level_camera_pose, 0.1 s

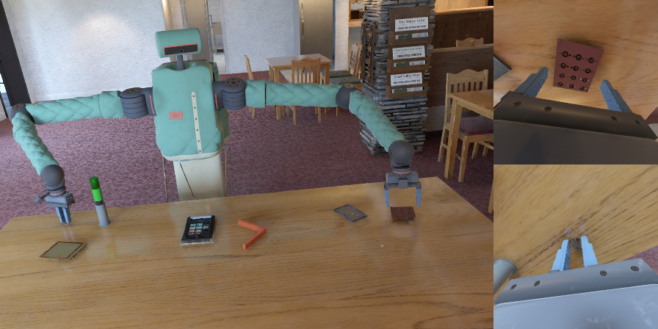R -842 809 1489, 0 100 0, -95 0 32, 22. L 543 777 1368, 6 99 -11, 97 -8 -24, 100. Base. Camera 828, -3 38 92, 100 8 0
R289702622500600500405500532022 L636694592506599489597492476100 B500500500

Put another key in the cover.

R290703622500600500405500532017
